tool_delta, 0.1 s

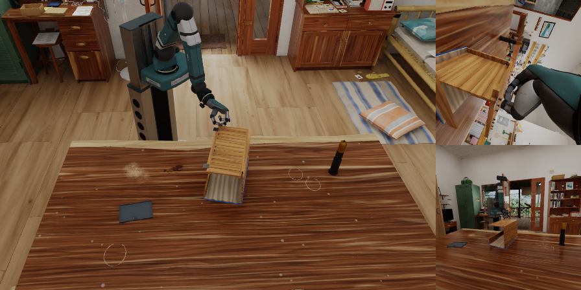R 21 1062 1252, -2 47 -88, 100 -7 -6, 0, tips 17 39 106, 19 52 108, 7 44 72. Base. Camera 1282, 1 69 73, 100 -1 0

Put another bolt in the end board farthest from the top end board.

R508500504500500500500t500501500i500500499m500500500 B500500500
